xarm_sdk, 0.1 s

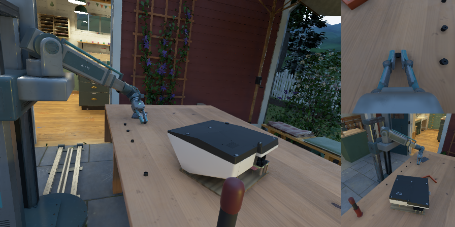R 540 71 781, 21 -77 -60, -96 -26 0, 14. Base. Camera 263 -1073 1163, 35 90 -26, 94 -34 10
arm.set_servo_cartesian([540.0, 70.6, 780.8, 179.9, -52.8, -74.6])
arm.set_gripper_position(128)
base.move(0.0, 0.0, 0.0)

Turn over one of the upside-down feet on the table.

arm.set_servo_cartesian([540.6, 68.0, 783.8, 180.1, -44.0, -74.7])
arm.set_gripper_position(82)
base.move(0.0, 0.2, 0.0)
